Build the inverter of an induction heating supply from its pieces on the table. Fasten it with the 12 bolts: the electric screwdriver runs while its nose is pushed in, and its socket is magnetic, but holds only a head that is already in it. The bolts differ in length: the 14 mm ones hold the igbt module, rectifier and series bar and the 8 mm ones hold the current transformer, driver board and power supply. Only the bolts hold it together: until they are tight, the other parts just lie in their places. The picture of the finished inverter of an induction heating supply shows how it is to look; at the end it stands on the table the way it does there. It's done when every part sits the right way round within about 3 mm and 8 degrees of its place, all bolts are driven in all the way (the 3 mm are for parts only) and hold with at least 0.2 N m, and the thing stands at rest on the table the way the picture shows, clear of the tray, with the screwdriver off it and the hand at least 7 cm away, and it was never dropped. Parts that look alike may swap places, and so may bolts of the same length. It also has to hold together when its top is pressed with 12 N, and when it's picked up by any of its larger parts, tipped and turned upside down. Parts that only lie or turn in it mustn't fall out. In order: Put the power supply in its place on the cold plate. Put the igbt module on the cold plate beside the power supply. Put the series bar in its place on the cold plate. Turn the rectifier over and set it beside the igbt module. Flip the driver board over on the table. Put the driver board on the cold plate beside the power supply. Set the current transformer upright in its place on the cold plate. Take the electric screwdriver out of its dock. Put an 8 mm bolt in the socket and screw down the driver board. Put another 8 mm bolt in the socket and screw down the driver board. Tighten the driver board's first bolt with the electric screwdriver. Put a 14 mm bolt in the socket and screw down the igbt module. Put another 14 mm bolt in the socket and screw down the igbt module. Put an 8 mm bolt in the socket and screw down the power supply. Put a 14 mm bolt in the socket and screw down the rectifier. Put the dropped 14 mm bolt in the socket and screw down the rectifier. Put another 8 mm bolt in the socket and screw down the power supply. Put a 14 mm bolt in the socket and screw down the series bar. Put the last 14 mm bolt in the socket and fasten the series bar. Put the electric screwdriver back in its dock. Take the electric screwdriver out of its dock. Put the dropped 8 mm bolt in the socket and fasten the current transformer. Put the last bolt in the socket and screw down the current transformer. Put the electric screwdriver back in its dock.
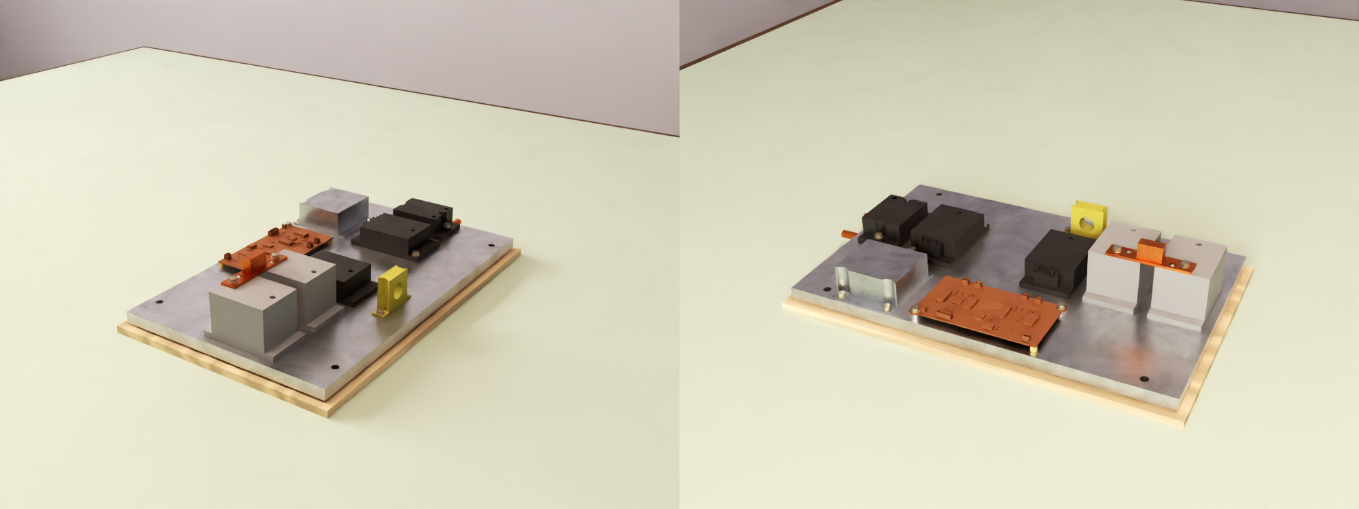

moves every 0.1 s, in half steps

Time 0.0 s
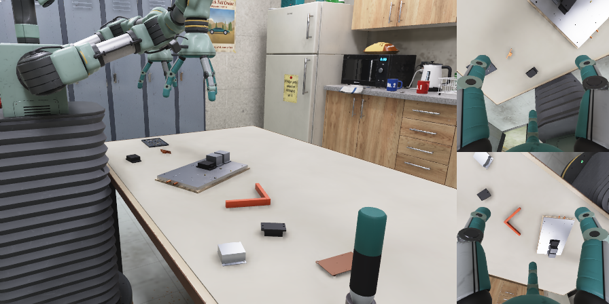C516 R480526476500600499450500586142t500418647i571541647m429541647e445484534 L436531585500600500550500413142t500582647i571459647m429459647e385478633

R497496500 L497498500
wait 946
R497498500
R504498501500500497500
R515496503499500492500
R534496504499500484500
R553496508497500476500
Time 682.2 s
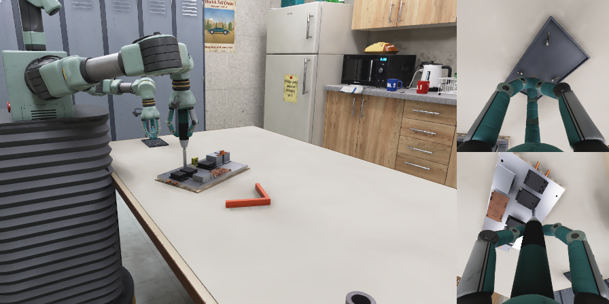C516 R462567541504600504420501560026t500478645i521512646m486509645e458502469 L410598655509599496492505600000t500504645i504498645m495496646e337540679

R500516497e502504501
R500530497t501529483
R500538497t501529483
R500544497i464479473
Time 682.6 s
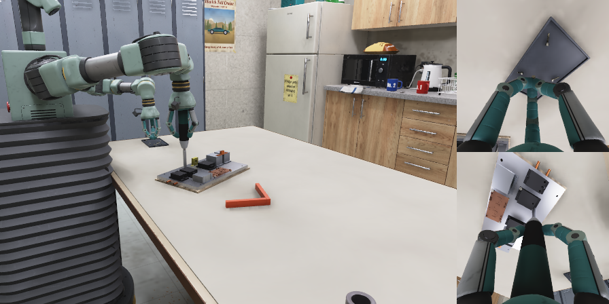C516 R462568542504600504420501560026t500478645i521512646m487509645e458502469 L409598655509599496492505600000t500504645i504498645m495496646e337539679

R501546496
R502546494
R502546494
hold
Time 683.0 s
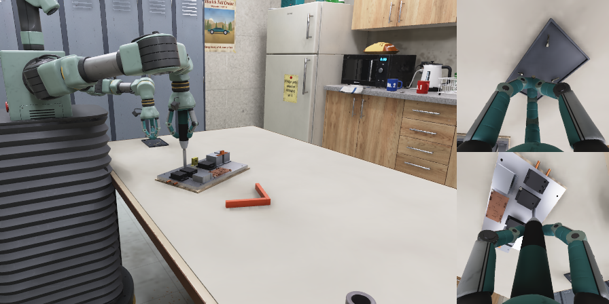C516 R462569542505600503420502560026t500478645i521513645m487509645e458502470 L409598655510599496492505600000t500504645i504498645m495496646e338540679

hold
R500546493
hold
R500546493
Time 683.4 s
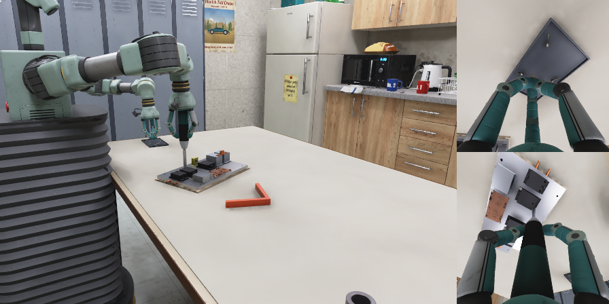C516 R462569542504600503420502560026t500478645i521513645m487509645e458502470 L409598655510599496492505600000t500504645i504498645m495496646e338540679

hold
hold
R500546493
hold
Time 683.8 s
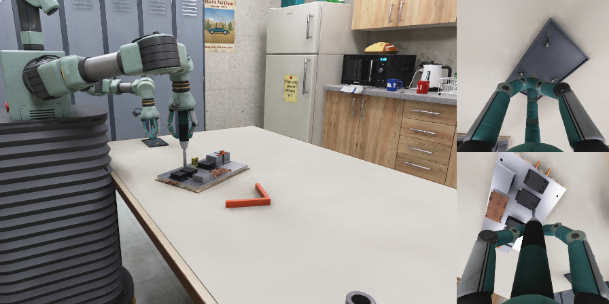C516 R462569542504600503420502560026t500478645i521513645m487509645e458503470 L409598655510599496492505600000t500504645i504498645m495496646e338540679

R500546493
hold
R500546493
hold
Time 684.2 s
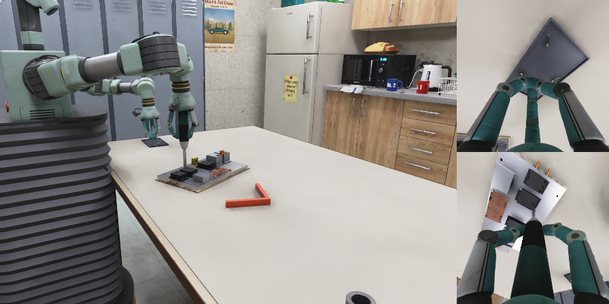C516 R462569542504600503420502560026t500478645i522512645m487509645e458503470 L409598655510599496492505600000t500504645i504498645m495496646e338540679

hold
hold
Rm532480472
hold
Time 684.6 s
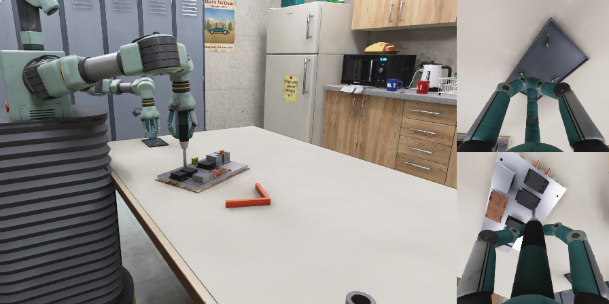C516 R462569542504600503420502560026t500478645i522512645m487509645e458503470 L409598655510599496492505600000t500504645i504498645m495496646e338540679

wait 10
R500536493 L502492497
R499524492 L502486497500502500500
R497502493 L505478493501510498500
R497478493 L507472490500520497500
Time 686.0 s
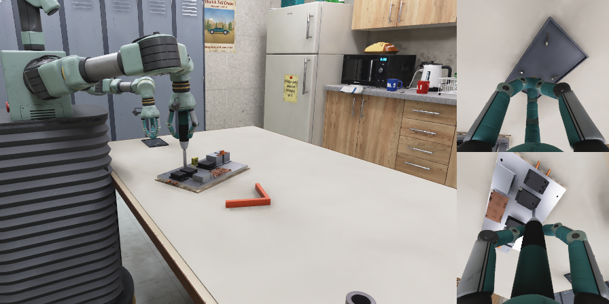C516 R463569542504600503420501560026t500478645i521513645m487509645e458503470 L410597655510599496493505600000t500504645i504498645m495496646e338539679

R496454495 L510468482501536496500
R495434497 L512464476499552494500
R494430498m533480471 L513470468500570490500
R494442498 L516476463499584487500
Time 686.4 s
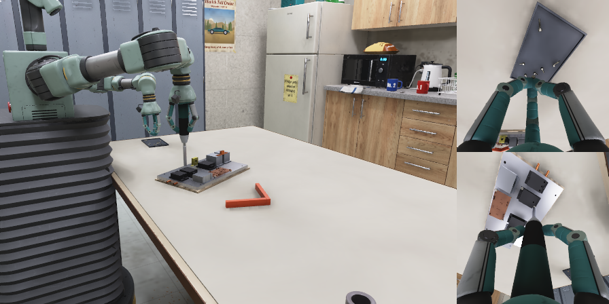C516 R462562541504600504420501560026t500478645i521513646m486509645e457499468 L412592651511599493518505598000t500504645i504498645m495496646e339536679

R496462499 L520482458500592486500
L523486457501596484500
L525486457501596481500
Ri464478473 L523488457501598481500
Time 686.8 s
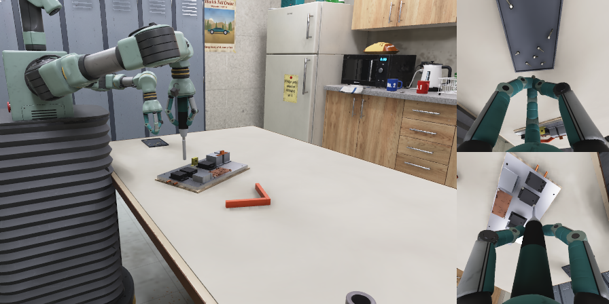C516 R462558541504600504420501560026t500478645i521513646m486509645e456497468 L416590645514598487564501577000t500504645i504498645m495496646e342534679

L523488457502598480500
L523488457504598476500
L525488457504596473500
R498496499 L524488458504596473500
